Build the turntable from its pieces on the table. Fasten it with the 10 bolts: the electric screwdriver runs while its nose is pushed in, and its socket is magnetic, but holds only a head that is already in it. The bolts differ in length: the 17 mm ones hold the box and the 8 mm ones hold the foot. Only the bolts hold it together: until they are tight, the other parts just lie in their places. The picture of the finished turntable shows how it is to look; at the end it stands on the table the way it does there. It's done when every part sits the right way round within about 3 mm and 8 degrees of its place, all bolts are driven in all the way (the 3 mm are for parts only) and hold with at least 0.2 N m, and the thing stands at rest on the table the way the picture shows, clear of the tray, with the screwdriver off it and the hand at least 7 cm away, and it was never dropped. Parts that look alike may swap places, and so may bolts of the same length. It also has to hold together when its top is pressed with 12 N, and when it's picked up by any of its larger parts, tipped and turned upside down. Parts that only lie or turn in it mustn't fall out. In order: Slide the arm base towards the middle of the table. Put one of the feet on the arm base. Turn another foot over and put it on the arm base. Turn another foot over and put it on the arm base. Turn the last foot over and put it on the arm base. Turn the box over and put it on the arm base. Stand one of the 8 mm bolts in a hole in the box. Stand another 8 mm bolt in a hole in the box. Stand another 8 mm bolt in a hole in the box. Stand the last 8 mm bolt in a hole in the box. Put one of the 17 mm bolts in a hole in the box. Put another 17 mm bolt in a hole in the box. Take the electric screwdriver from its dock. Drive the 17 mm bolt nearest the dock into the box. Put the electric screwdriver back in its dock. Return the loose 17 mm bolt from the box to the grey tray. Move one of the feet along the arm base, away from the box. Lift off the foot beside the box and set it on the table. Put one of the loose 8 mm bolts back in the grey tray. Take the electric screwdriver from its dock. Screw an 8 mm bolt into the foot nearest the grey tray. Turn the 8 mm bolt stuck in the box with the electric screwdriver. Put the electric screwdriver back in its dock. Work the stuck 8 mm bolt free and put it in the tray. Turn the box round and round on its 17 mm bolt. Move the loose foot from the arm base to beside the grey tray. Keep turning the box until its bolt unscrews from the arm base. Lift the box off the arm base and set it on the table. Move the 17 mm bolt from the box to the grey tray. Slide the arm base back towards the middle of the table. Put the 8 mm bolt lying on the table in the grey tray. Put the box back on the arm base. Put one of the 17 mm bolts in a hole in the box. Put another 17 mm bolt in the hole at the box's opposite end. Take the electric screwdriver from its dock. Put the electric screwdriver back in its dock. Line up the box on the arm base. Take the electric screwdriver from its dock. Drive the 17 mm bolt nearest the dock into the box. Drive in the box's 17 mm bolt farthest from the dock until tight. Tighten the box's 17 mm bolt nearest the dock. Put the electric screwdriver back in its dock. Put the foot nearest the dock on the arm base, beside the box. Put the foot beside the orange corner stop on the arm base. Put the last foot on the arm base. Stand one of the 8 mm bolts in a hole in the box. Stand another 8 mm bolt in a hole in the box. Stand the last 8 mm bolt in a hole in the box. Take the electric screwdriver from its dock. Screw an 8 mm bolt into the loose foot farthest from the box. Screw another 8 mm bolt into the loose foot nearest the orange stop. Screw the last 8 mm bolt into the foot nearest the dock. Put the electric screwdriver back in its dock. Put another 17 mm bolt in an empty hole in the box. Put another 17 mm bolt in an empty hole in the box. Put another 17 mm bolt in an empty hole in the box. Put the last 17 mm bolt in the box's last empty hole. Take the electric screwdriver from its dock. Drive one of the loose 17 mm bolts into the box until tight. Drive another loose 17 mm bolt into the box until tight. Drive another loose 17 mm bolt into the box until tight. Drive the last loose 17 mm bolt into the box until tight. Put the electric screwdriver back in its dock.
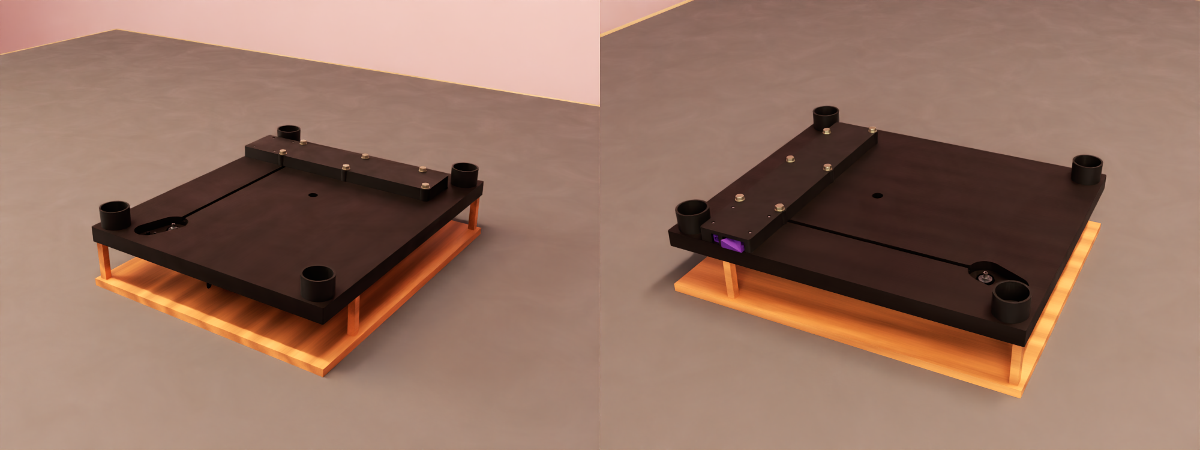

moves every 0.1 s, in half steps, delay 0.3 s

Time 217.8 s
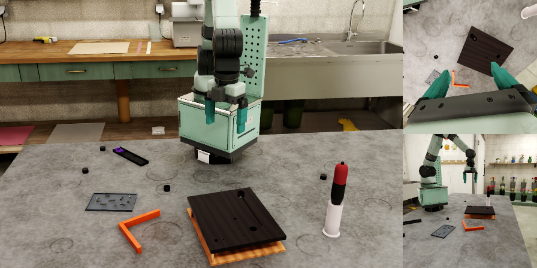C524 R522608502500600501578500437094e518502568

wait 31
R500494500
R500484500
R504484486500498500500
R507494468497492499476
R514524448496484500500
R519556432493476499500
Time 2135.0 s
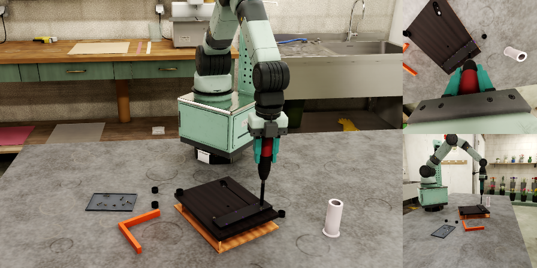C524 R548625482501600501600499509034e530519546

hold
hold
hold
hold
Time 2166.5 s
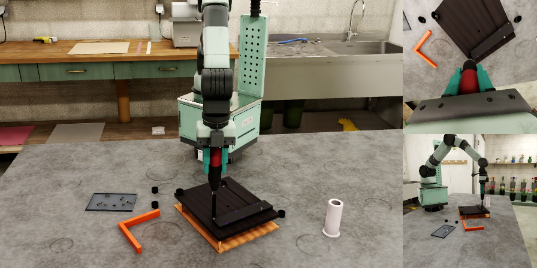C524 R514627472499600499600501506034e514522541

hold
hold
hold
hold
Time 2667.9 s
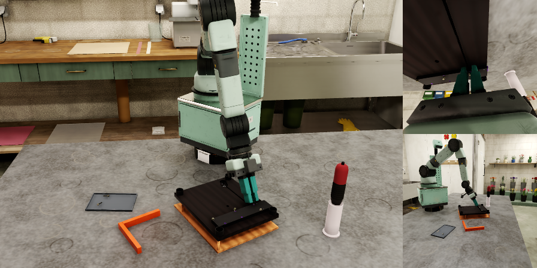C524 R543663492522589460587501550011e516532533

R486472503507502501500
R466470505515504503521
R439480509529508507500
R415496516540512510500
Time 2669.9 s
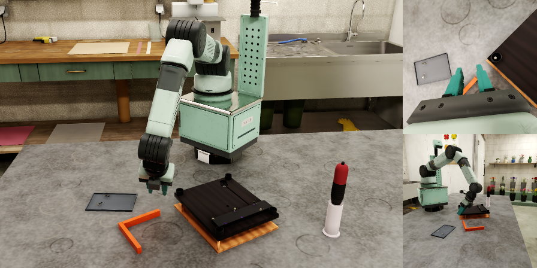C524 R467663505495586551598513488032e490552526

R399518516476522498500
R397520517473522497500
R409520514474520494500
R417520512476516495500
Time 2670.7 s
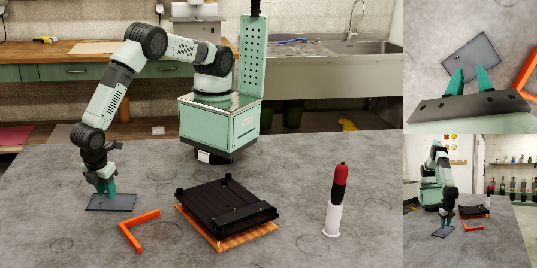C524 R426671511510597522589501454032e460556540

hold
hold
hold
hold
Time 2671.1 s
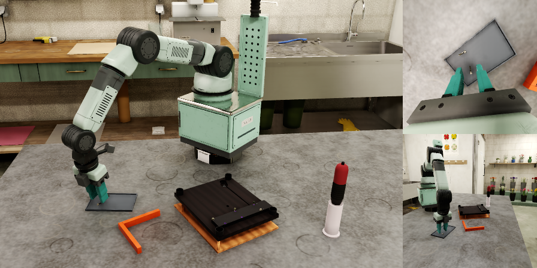C524 R424674511510598519588500453032e458558541

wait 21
R500504500500502500482
R500514500500506500500
R500522500500508500500
R500522500
R500516500
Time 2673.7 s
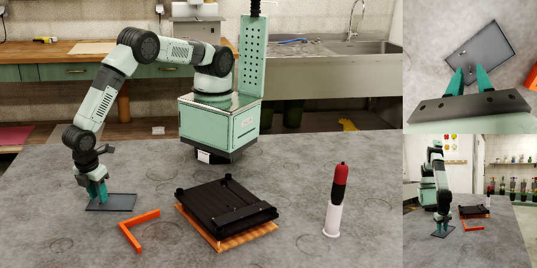C524 R424675511511598519588500452017e458559541

R500510500
R500506500
hold
R500506500500500500486
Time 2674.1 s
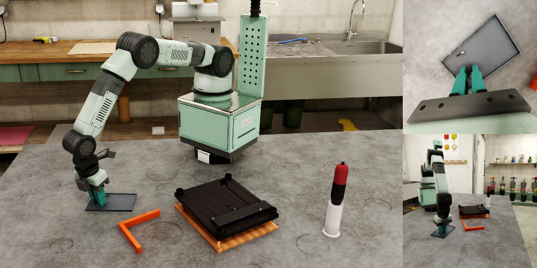C524 R424678511511598519587500450014e458562541

hold
hold
hold
hold
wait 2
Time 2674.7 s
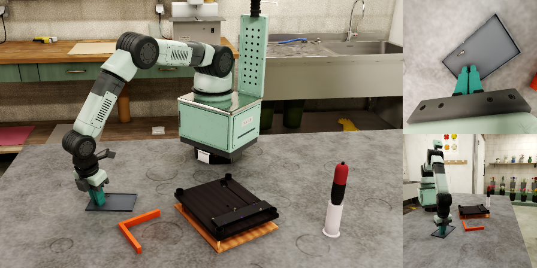C524 R424678511511598519586500450006e457562541

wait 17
R503504501499498498500
R501494502497482499500
R499482503497460499500
R497476504498440501500
R498482505498428501500
R501496506501422502500
R498506505503422501500
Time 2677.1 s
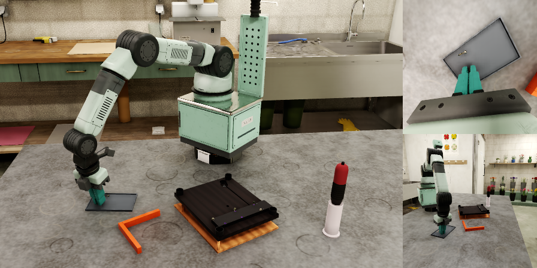C524 R424676512508598519594499467006e458558542

R499516503503440501500
R498522501503462501500
R500518500503480501500
hold
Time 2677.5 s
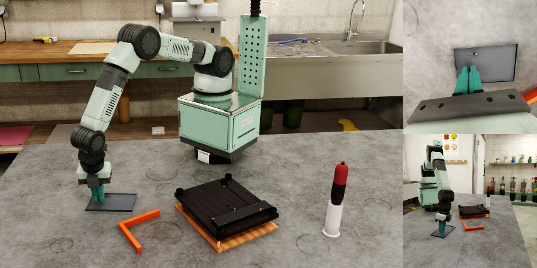C524 R424676513497598520598499520006e459556542

hold
hold
hold
hold
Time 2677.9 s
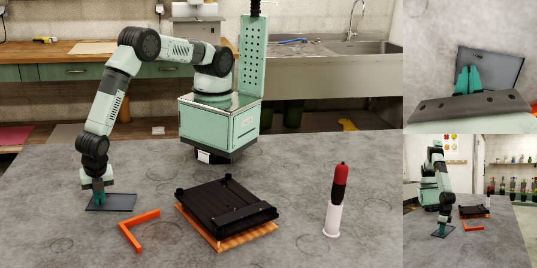C524 R424678513494598521595499532006e459557541

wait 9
R500502500500500500514
R500502500500500500506
hold
hold
hold
hold
hold
R498502501
hold
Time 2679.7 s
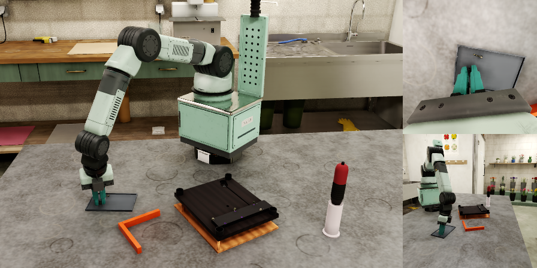C524 R424678513494598521595499532012e459557541

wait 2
R498498501
R498494501
R500486500
R502480499499500498500
R502474499500502488500
R498472501506502478520
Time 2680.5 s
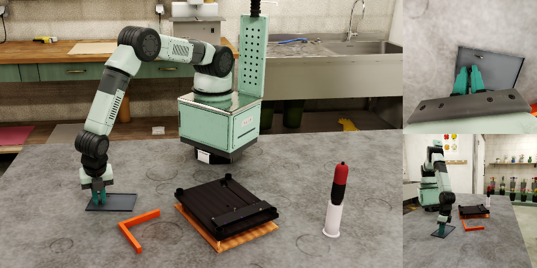C524 R423678513494598521595499532012e459556541

R498474501525502484500
R498480501544500496500
R502488499553498514500
R499494503556494526500
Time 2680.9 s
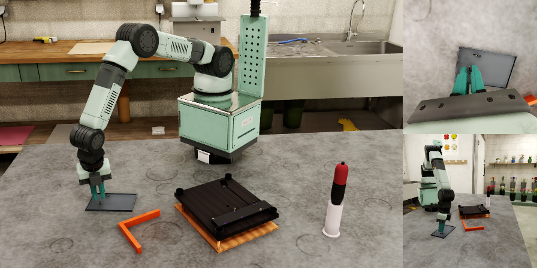C524 R423672513503597524594489531012e456557543

R502500499558492534500
R501502497556490538500
R503508496546492534500
R501512497535494526500
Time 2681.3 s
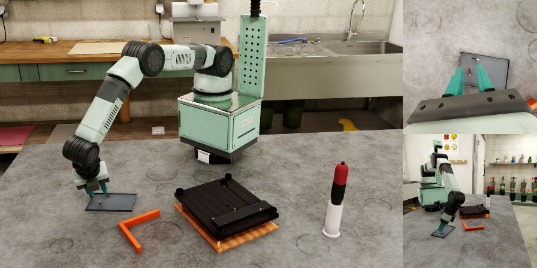C524 R423670513490578561595489529032e467575531

R500510500520496514500
R500504500
hold
hold
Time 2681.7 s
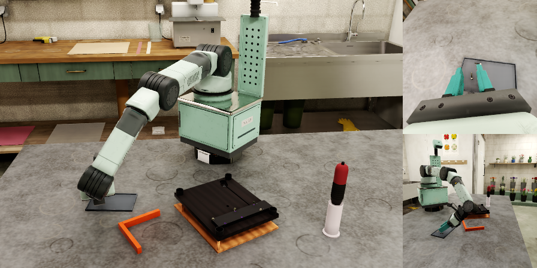C524 R423671513475558577595499531032e475594526

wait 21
R500500500501500502482
R502506499501498502500
R502516499501496502500
R502522499
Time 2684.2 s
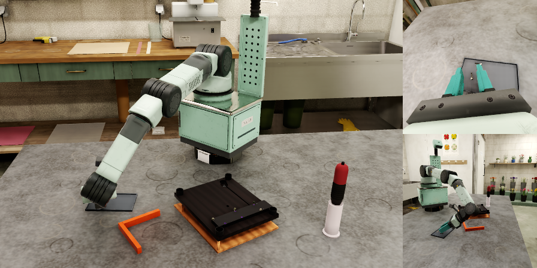C524 R423671513474557578595499532032e475595526

R502522499
R500516500
R501510502
R500506500
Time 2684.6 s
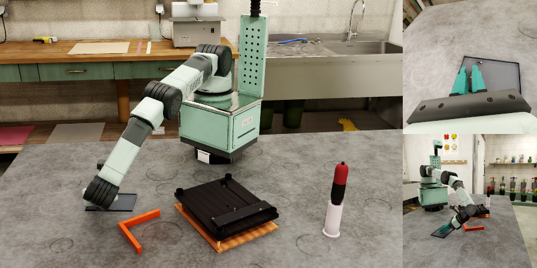C524 R424675512472556578594500534014e476599526

hold
R500502500500500500486
hold
hold
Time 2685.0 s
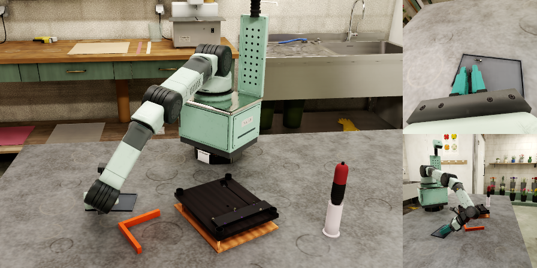C524 R424676512472556578594500534014e476600527

hold
hold
hold
hold
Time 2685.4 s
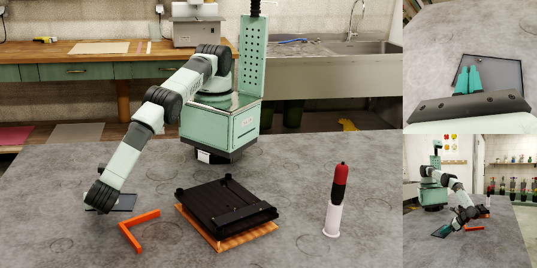C524 R424676512472556578594500534006e476600527

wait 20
R500496500
R501488502
R510474497499502503500
R524460489498508508500
R549460477495518519500
R573470466491528528500
R590480456488536539500
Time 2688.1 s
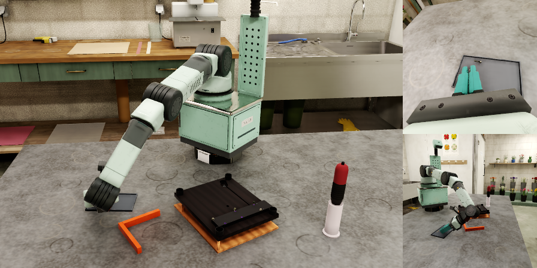C524 R425673512472556578595501533006e477594525

R595482453484542546500
R593486457482546549500
R591488458479548553500
R588490460478548554500
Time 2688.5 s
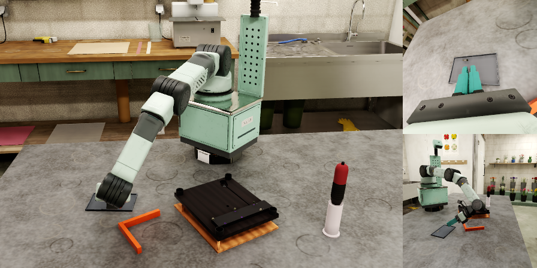C524 R443666503476556579595530508006e486592521

R581488461477546552500
R580486462475546553500
R578488463474548551500
R578488463472548552500
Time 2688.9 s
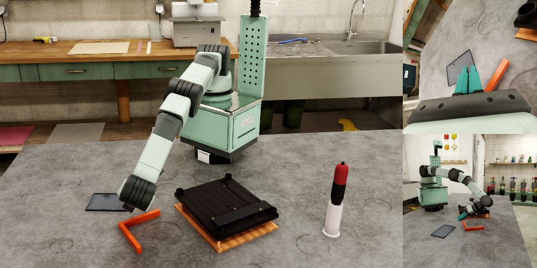C524 R461664495480560577574561472006e496591518

R573488466471548551500
R573488466470548549500
R571488467467548548500
R573488466466546546500
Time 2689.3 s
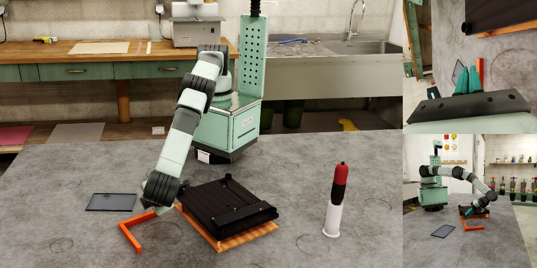C524 R477661488481567571533573440006e506585517

R572488464465546545500
R575488462463548544500
R575488462462548542500
R583486460461550540500
